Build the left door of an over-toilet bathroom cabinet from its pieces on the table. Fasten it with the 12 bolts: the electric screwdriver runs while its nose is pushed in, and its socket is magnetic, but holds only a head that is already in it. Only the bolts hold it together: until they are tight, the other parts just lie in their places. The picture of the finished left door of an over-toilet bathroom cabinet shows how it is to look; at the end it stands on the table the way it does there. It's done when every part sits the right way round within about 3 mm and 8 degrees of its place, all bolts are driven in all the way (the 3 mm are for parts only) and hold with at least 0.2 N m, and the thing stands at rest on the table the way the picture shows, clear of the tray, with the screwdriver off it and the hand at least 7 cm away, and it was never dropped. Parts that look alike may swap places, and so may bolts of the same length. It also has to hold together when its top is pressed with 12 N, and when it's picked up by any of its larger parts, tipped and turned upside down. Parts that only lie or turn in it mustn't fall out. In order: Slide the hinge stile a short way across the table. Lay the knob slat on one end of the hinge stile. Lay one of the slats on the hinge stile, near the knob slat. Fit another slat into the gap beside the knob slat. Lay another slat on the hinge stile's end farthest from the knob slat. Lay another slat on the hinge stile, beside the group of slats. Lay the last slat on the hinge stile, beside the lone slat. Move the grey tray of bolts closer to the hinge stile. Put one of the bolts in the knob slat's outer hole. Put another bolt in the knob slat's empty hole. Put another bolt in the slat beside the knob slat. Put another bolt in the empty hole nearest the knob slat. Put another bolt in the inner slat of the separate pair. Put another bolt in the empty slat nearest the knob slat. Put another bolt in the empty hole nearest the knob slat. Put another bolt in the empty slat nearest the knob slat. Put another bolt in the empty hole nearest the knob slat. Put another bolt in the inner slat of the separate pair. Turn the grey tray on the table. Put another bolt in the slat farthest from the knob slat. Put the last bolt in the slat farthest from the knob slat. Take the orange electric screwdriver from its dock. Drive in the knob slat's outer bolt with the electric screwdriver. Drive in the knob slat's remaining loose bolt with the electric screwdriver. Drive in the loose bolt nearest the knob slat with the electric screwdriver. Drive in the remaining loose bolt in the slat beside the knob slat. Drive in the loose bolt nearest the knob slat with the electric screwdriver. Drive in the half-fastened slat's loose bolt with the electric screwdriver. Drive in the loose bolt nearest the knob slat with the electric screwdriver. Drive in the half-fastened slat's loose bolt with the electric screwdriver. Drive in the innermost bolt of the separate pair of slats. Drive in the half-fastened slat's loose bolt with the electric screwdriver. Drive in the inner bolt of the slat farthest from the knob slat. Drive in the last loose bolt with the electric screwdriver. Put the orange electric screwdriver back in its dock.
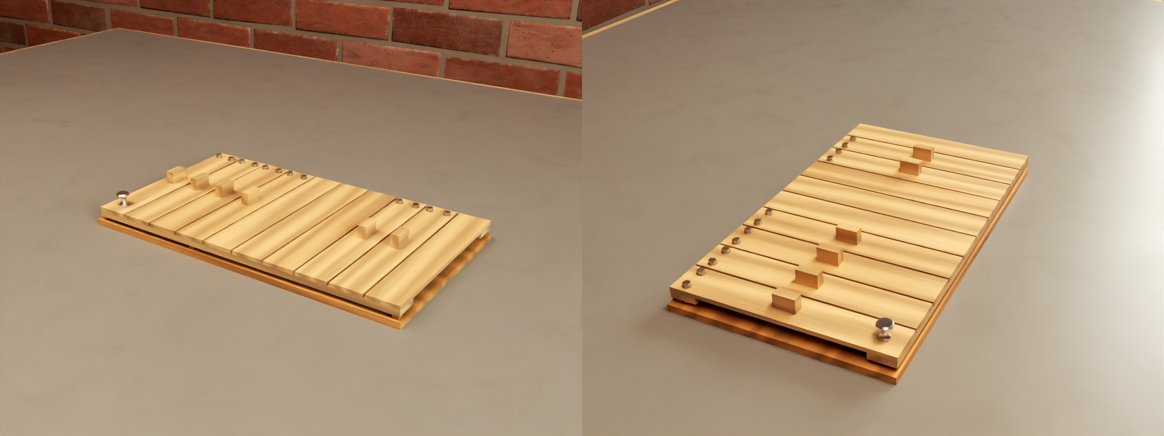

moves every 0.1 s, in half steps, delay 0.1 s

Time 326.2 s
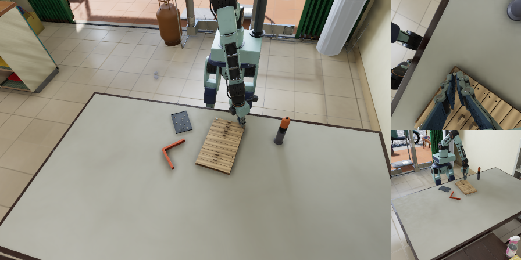C553 R547746446517598510548500412006e521597474

hold
hold
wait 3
R502500501
R502496501
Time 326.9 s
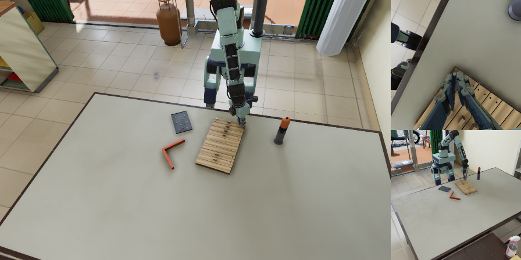C553 R547746446517598510548500412006e521598474

R500496500
hold
R498504500
R500508502
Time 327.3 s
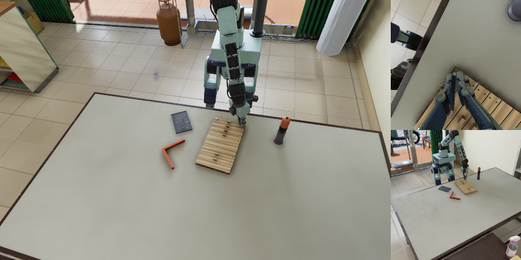C553 R547746446517598510548500412006e522598474

hold
R500506500
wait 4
R500504500
R500500500
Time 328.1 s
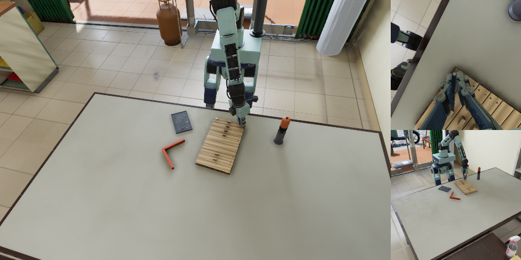C553 R547746446517598510548500412006e521598474

R502496501
hold
R500500500
R500506498
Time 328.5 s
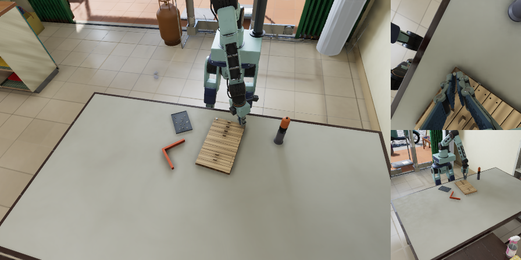C553 R548746446517598510548500412006e522597474

R500508498
hold
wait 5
R500502500
R502498500
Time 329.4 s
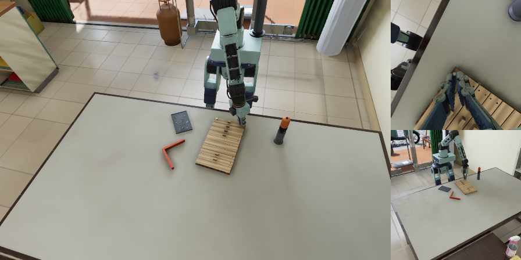C553 R548746446517598510548500412006e521598474

hold
hold
R500502498
R500506498
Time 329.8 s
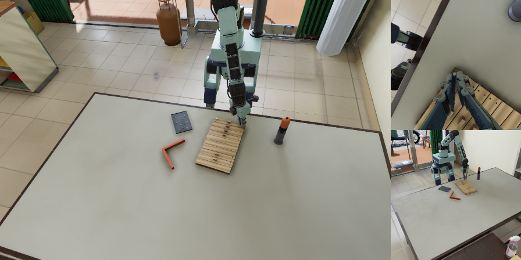C553 R548746446517598510548500412006e522598474

R500508500
hold
hold
hold
hold
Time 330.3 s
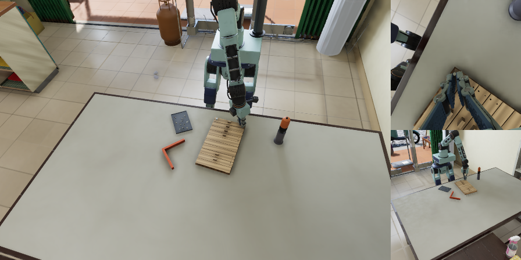C553 R548747446517598510548500412006e522598473

hold
R500500502500500500514
R500500502500500500505
hold
R500500498
hold
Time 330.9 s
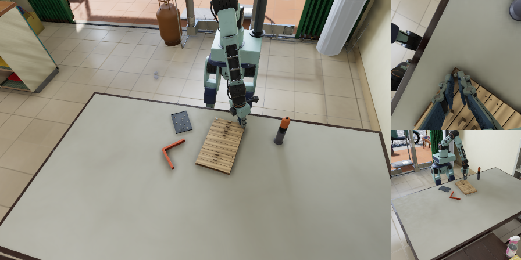C553 R548747446517598510548500412012e522598473

hold
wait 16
R500496500
R500492500
R496484501
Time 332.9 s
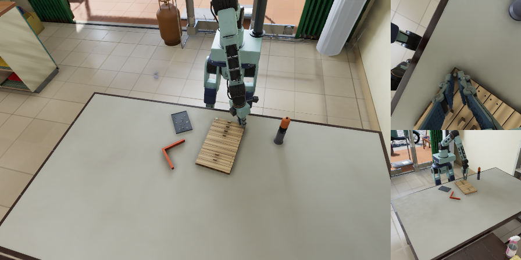C553 R548747446517598510548500412011e522598473

R488476503499504502500
R475472508497510505500
R456472514496516509500
R434476517495524514500
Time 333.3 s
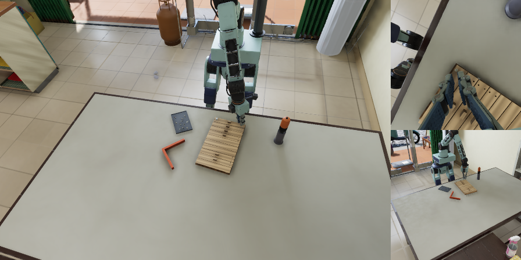C553 R544742447515599507544500410011e523591479

R414482518494532518500
R400490521494538520500
R395492526497540521500
R398496530497540523500
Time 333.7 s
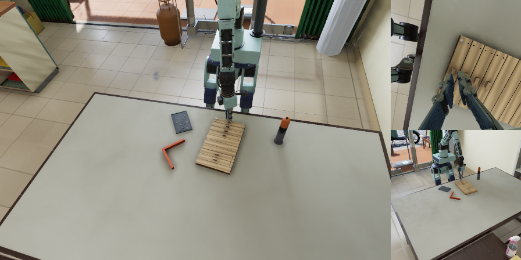C553 R527738451504600501523500403011e524587483

R398500530500542525500
R398500528502542526500
R395498526504540526500
R398496522504538526500
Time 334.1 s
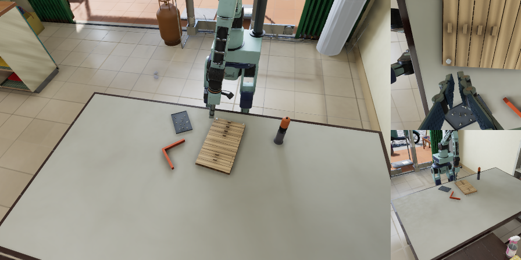C553 R502738458486599502488501401011e531587482

R398498522506540525500
R398500520507540523500e516540461
R394504521509540522500
R394504523511540522500
